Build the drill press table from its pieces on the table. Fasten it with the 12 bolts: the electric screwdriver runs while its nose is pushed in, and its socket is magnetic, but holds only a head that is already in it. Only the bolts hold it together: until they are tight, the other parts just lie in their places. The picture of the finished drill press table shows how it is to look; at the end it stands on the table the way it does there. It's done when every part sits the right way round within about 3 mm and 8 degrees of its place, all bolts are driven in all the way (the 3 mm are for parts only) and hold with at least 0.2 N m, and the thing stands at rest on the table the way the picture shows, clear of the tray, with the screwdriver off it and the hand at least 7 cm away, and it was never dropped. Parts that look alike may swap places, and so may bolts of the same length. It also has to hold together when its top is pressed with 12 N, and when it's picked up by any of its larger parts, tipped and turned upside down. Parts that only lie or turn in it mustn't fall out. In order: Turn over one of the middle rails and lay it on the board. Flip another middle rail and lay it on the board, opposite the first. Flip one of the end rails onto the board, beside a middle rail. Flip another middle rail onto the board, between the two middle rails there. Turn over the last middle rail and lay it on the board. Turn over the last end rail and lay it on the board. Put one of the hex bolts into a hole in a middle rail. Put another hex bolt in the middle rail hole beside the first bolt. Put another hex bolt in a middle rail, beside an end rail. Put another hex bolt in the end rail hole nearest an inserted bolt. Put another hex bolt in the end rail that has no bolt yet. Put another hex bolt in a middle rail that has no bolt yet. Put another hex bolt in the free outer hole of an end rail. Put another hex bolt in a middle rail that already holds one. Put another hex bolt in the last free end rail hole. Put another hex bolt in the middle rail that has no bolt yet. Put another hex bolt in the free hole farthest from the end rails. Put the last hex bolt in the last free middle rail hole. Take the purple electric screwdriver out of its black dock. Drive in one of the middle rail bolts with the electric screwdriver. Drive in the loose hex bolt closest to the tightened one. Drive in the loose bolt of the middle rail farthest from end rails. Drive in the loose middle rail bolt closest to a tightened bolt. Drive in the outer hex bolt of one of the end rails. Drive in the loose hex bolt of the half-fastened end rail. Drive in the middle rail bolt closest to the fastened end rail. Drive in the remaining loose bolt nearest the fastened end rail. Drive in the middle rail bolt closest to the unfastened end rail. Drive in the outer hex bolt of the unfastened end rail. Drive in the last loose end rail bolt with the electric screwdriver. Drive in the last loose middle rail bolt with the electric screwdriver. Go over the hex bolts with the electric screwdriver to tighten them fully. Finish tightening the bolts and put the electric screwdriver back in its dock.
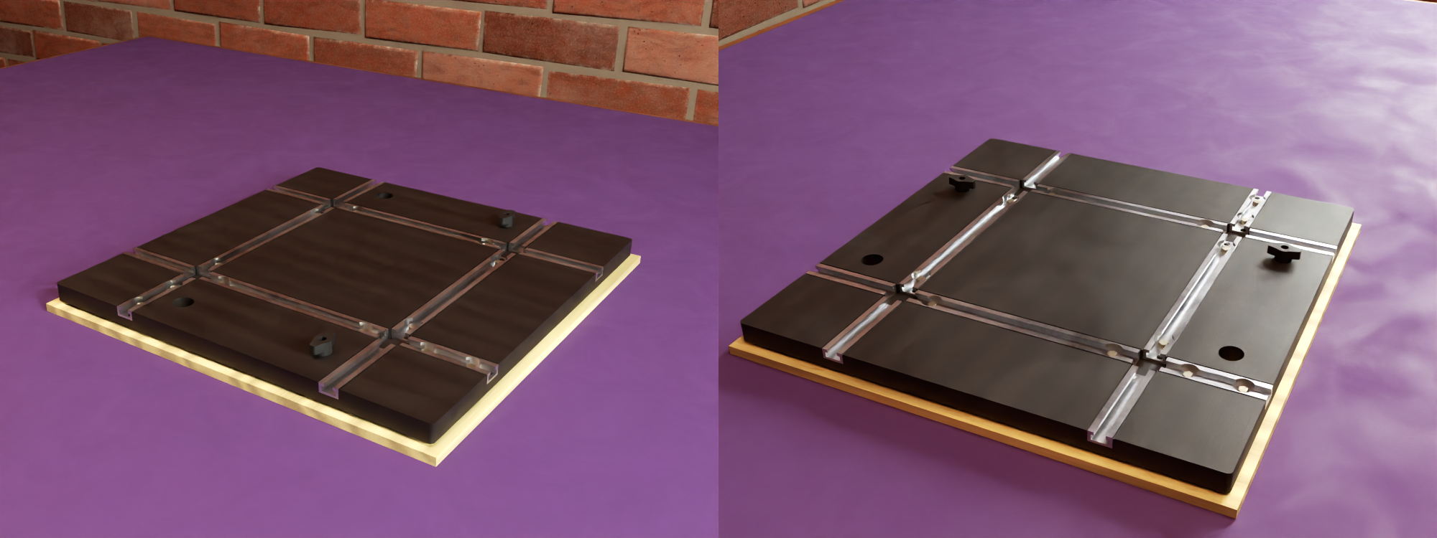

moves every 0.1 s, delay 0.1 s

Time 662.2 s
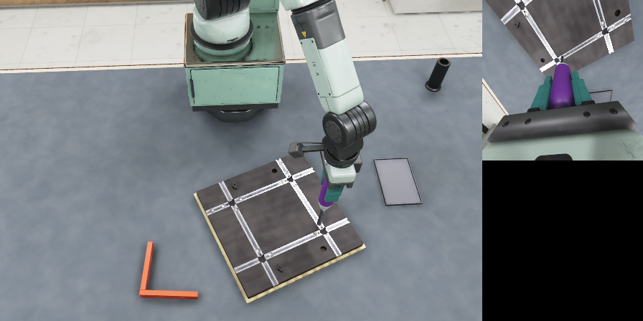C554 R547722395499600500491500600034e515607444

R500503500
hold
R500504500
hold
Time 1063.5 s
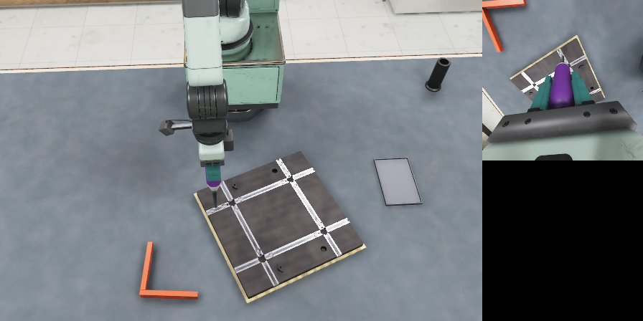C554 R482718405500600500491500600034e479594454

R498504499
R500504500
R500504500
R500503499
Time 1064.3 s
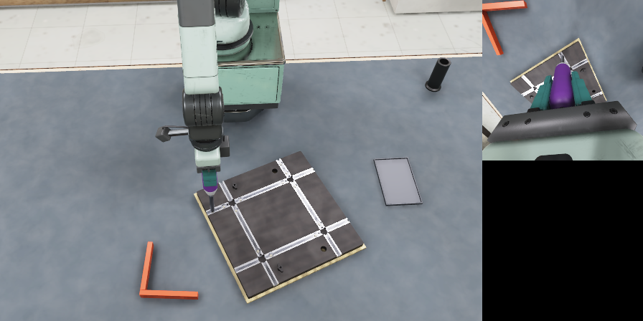C554 R481721404500600501491499600034e479596451

R499505500
R499505500
R500506500
hold
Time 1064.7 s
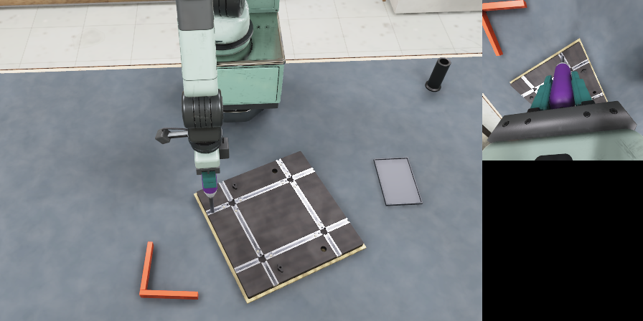C554 R481723404500600500491500600034e478597450

R500504501
hold
hold
hold
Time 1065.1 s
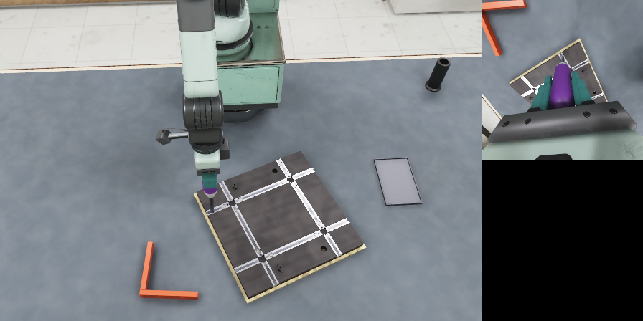C554 R481723404500600500491500600034e478597450

hold
hold
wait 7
R500503501
R500500501
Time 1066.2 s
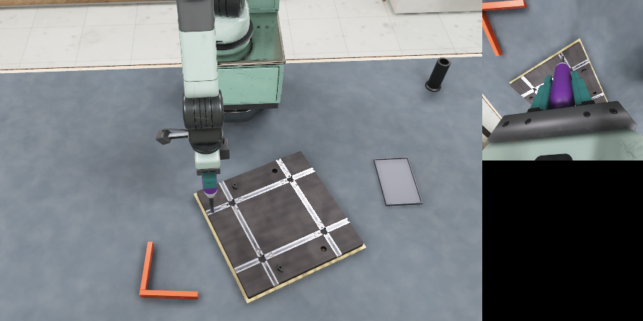C554 R481723404500600500491500600034e479597450

R500496501
R500493501
R500492501
R501489500
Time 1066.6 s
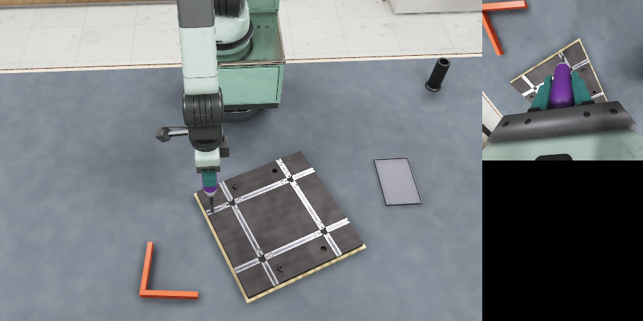C554 R481720405500600500491500600034e479595452

R501490500
R503490500
R505491501
R505494500
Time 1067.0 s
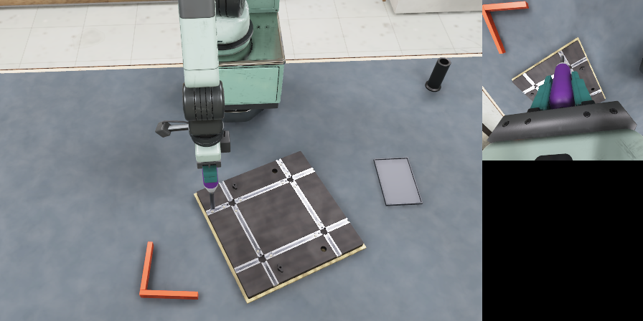C554 R482716405500600500491500600034e479593455

R502497500
hold
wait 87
R500498500
R502494501
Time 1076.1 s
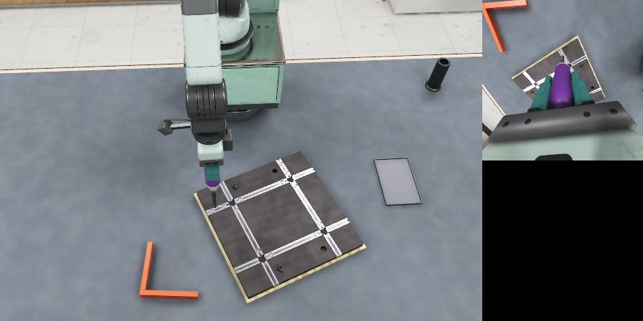C554 R482716405500600500491500600034e480593455

R508491503
R519492509
R530494514
R539495519
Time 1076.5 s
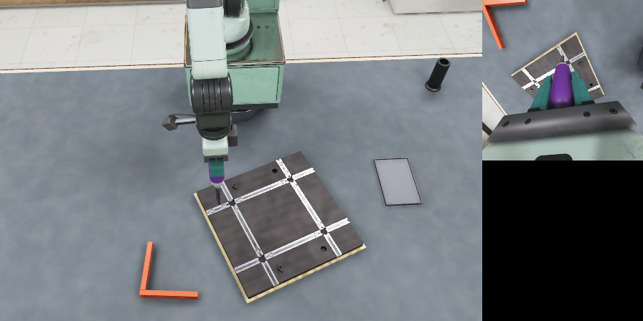C554 R488713407500600500491500600034e483591459

R544497522
R546500524
R546502524
R543505522
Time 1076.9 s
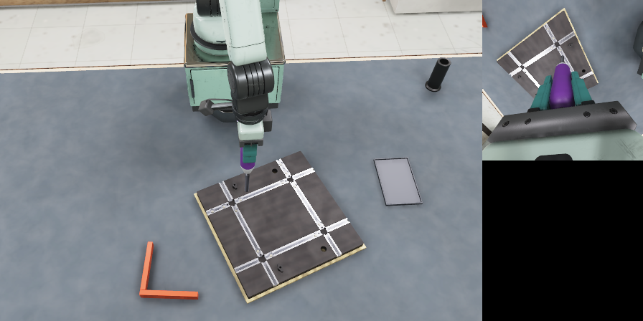C554 R508713417500600500491500600034e493589463

R537507518e523502501
R531510515
R523509511
R515506507
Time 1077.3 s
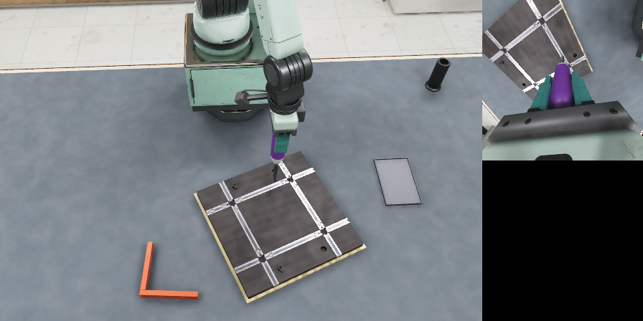C554 R523717425500600500491500600034e502590463

R509504503
R504504501
R501505500
R500505500
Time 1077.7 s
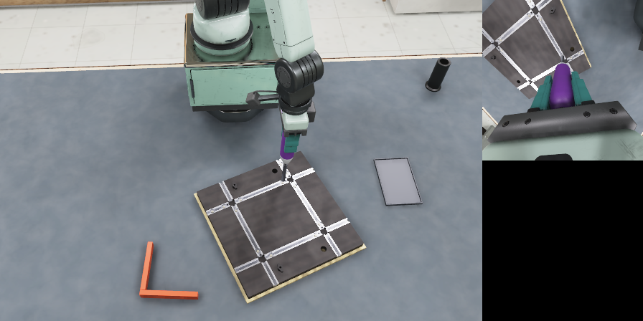C554 R526719426500600500491500600034e504591461

R500504500
R499503500
R499504500
R499505500
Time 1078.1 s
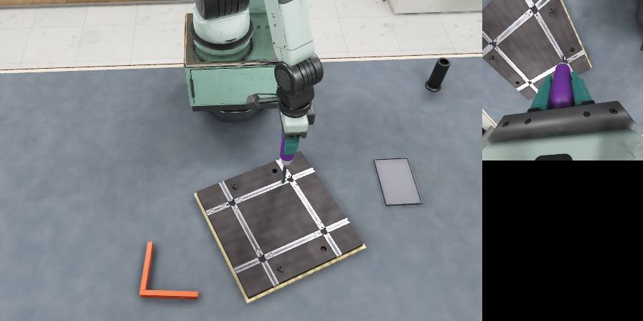C554 R526721426500600500491500600034e504592460

R500506500
R500505500
R499505500
R500506501
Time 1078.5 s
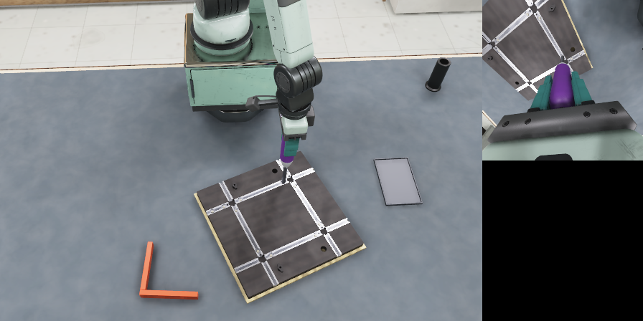C554 R526722426499600500491500600034e505593459

hold
R500504500
hold
hold
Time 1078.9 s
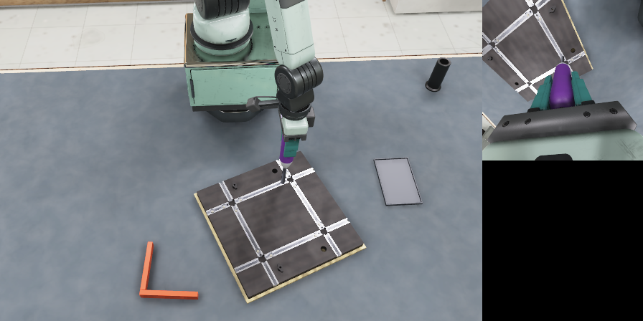C554 R526723426499600500491500600034e505593459

hold
hold
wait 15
R500502500
R500498500
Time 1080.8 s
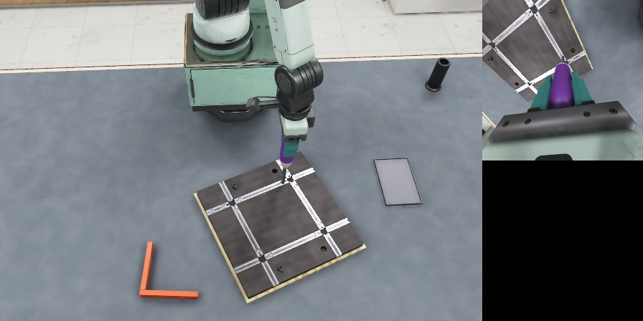C554 R526723426499600500491500600034e505593459

R502492500
R505485498
R511482496
R516490494
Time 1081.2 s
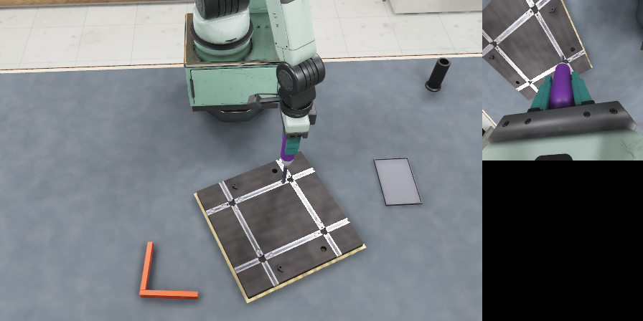C554 R528718425500600500491500600034e504591462

R517499494
R511503495
R505504497
R502506499
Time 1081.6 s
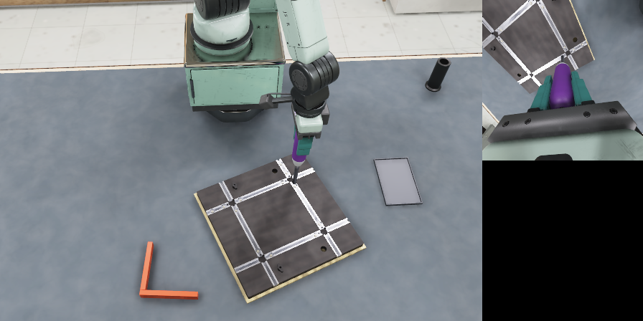C554 R534718423500600500491500600034e507593460

R501506500
R500504501
R500503501
R500503500
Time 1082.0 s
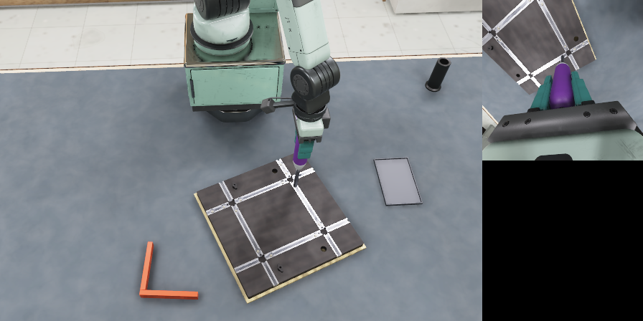C554 R534721423500600500491500600034e508594459

R500503500
R500503500
R500504500
R500505500
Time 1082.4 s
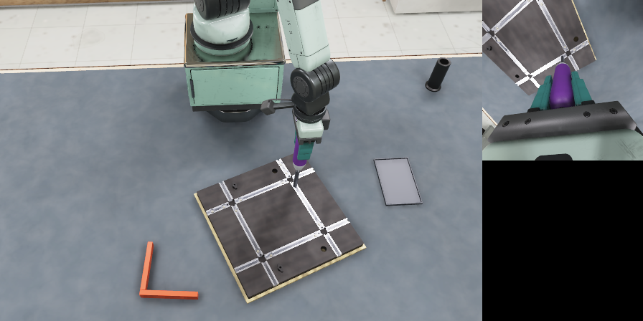C554 R534722423500600500491500600034e508594458

R500505500
R500506500
R500505500
hold
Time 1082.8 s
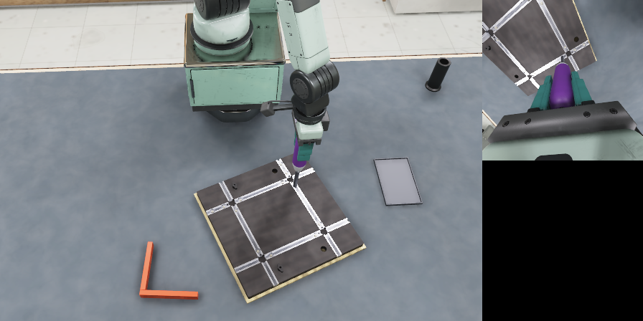C554 R534723423500600500491499600034e508595457

R500504501
hold
hold
hold
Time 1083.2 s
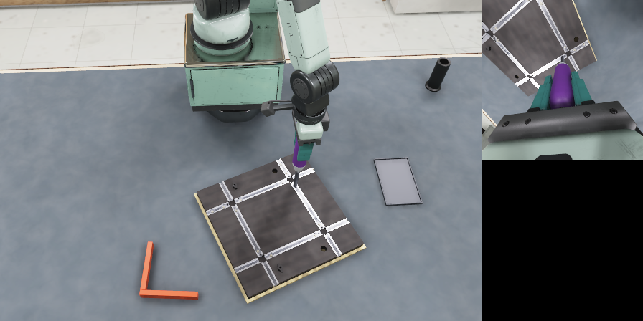C554 R534723423500600500491500600034e509595457

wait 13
R500500500
R500495501
R497488506
R493483512
R490485519
